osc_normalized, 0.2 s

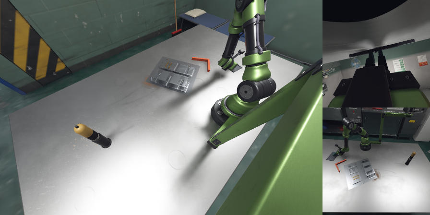R 203 -389 23, -1 -87 -50, 100 -5 8, 14. Camera 31 455 531, 39 -35 -85, -66 -75 0

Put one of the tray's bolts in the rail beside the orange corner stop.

[0.000, 0.000, 0.000, 0.000, 0.000, 0.000, 0.70]
